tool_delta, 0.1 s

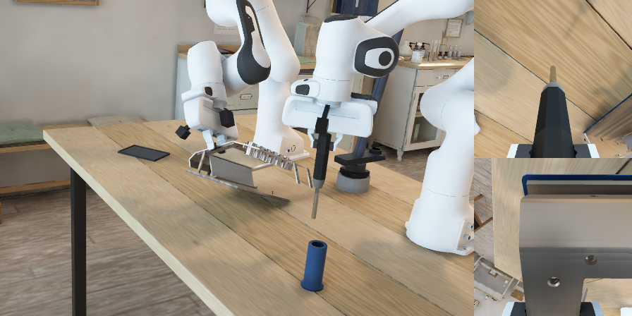R -17 404 1310, 22 80 -56, 51 39 77, 33. L 227 342 1198, 0 100 2, -96 0 28, 28. Camera 595, 3 31 95, 100 -8 0

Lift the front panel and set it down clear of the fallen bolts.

R502499503498500500467 L500500499500500500472
